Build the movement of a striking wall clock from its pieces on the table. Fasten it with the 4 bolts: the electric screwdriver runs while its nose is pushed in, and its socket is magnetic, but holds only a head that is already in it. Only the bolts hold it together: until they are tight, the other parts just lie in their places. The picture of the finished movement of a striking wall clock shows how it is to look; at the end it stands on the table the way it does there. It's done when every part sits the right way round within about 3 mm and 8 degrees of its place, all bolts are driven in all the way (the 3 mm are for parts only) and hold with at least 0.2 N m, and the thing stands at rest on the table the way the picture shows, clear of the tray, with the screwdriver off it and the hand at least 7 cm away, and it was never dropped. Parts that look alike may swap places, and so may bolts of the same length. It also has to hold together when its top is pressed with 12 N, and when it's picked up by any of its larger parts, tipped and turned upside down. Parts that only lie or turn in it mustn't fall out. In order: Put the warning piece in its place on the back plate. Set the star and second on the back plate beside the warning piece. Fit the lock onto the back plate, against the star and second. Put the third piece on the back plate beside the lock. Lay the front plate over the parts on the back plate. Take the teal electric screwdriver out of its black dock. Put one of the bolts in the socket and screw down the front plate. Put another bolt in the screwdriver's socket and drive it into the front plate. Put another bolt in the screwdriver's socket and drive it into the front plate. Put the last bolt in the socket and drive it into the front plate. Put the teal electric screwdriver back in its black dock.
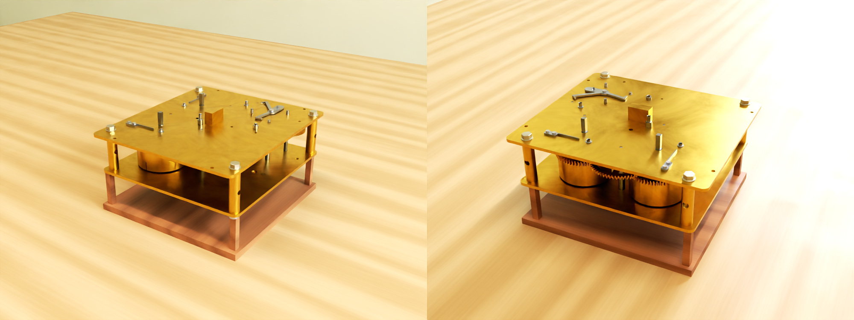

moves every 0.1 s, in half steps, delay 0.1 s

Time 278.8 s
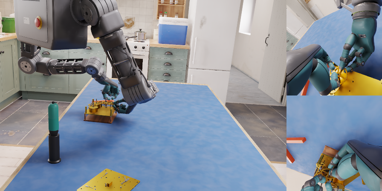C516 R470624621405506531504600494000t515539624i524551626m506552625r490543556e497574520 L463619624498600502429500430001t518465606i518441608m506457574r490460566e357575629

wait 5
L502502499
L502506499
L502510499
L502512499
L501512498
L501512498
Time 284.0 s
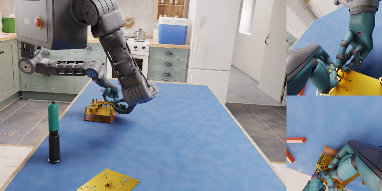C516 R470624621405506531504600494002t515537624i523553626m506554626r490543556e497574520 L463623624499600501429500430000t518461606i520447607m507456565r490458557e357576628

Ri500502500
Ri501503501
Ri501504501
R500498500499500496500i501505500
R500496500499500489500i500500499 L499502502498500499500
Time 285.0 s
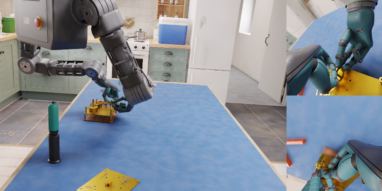C516 R470623621407519531517598493003t515537624i524554627m506554626r490543556e499574518 L463623624499600501429500430000t518461606i520447607m507456565r490458557e356575628

R500498500498500491500t500499500i500503499m500501499 L500502500
R500498500499500496500t500499500i500505499
Ri500505498 Li500503499
Ri500502499
Ri500499500
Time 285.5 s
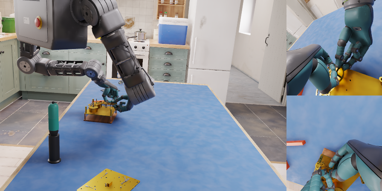C516 R470623621408526531525597492004t515537624i524557625m506556625r490543556e501572518 L463623624500600500429500430000t518461606i519447607m507456565r490458557e356575628

Ri500497501
hold
hold
hold
hold
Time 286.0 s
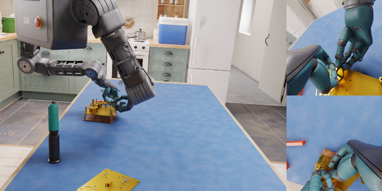C516 R470623621408526531525597492004t515537624i524556626m506556625r490543556e501572518 L463623624500600500429500430000t518461606i519447608m507456565r490458557e356575628

Ri499499499
Ri499498499
hold
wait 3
R500502500
Ri500498500
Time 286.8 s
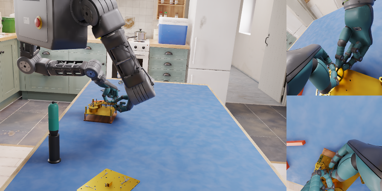C516 R470623621408526531525597492003t515537624i523555626m506556625r490543556e501573518 L463623624500600500429500430000t518461606i519447608m507456565r490458557e356575628

hold
hold
Ri500499500
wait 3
R500502500
hold
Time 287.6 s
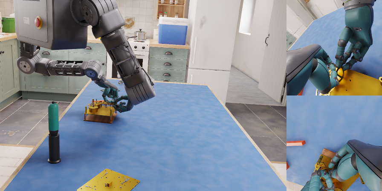C516 R470623621408526531525597492003t515537624i523554626m506556625r490543556e501573518 L463623624500600500429500430000t518461606i519447608m507456565r490458557e356575628

Ri500500499
Ri500501500
hold
hold
Ri500503499m500501500r500499504 Li501504498
Rt500499500m500502500r500499505 Lt500497499i500502499
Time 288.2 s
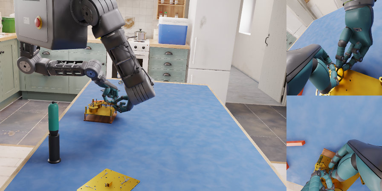C516 R470623621408526531525597492003t515537624i523555626m506556625r490543556e501573518 L463623624500600500429500430000t518461606i519447608m507456565r490458557e356575628

Rr500499505 Lt500499500i500501500
Rr500499506 Lt500502500i500498500
Rr500499505 Lt500503500
Rr500499504 Lt500502500i500497500m500500502r500501503
Lm500500506r500501505
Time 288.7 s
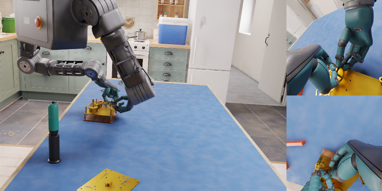C516 R470623621408526531525597492006t515536624i523558625m506558625r490541564e501573518 L463623624500600500429500430000t518462607i519446608m507456565r490458557e356575628

Li499498500r500501505
Lm500500506r500501505
Lm500500502r500501504
Lm500500502
Lt500502500i500497500m500500502
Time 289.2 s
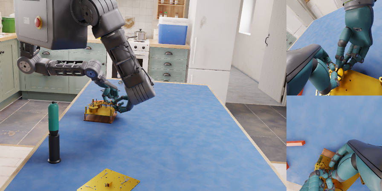C516 R470623621408526531525597492006t515536624i523558625m506558625r490540566e501573518 L463623624500600500429500430000t518463607i518443608m507456572r490460564e356575628

Lr500500501
Lt500502500i500498500
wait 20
L500498500
L500496500
L500494500
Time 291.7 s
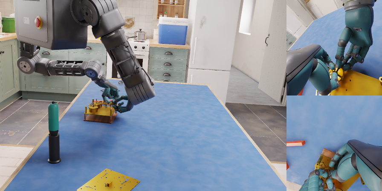C516 R470623621408526531525597492006t515536624i523558625m506558625r490540566e501573518 L463623624500600500429500430001t517465607i518441608m507456574r490460566e356575628

L506486502499502502500
L512476502499506502500
R500500500 L525466506499514504500
L535462508498520506500
L546460514498528506500
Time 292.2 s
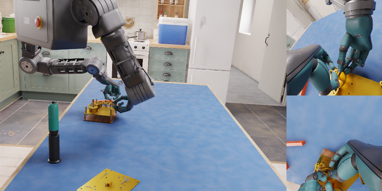C516 R470623621408526531525597492006t515536624i523558625m506558625r490540566e501573518 L465618624498600500425498433002t517465607i518441608m507456574r490460566e359575630

L547464516496534505500
L539470516496536505500e536482546
L530476513497538503500
L517486511498538501500
L507492511498538499500
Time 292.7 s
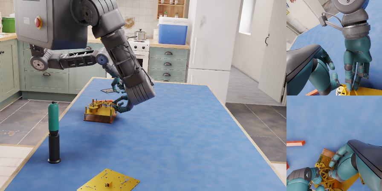C516 R470623621408526531525597492006t515536624i523558625m506558625r490540566e501573518 L476610628493600499409493459002t517465607i518441608m507456574r490460566e369572640

L497498510498538499500
L489502507499538498500
L482506505499538498500
L475510505499538498500
L471514506497536495500
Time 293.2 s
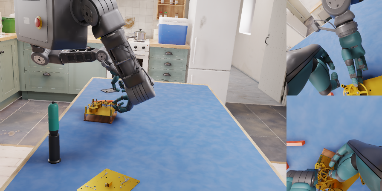C516 R470623621408526531525597492006t515536624i523558625m506558625r490540566e501573518 L475609630494600500400494492002t517465607i518441608m507456574r490460566e365566649

L467520505498536493500
L470528504500530494500
L474532503499524496500
L483532501499516498500
L489528503499510498500
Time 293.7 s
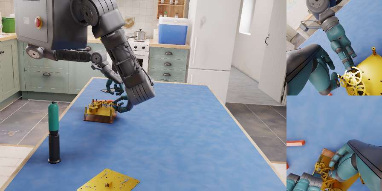C516 R470623621408526531525597492006t515536624i523558625m506558625r490540566e501573518 L467615631499600501402499522002t517465607i518441608m507456574r490460566e356559654

L494522500
L496514499500502500500
L501506498
hold
hold
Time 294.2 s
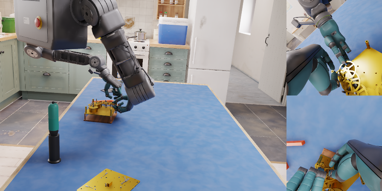C516 R470623621408526531525597492006t515536624i523558625m506558625r490540566e501573518 L466620631500600501404500527002t517465607i518441608m507456574r490460566e355559654

hold
hold
L500500500
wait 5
L500502500
L500504500
L500508500
L500508500
L500510500
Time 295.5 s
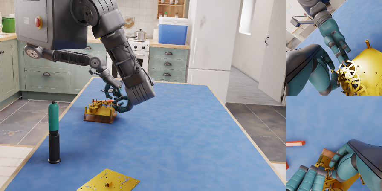C516 R470623621408526531525597492006t515536624i523558625m506558625r490540566e501573518 L466621631500600501404500527002t517465607i518441608m507456574r490460566e355559654

L502508501
L502506501
L500504500
L500502500
hold
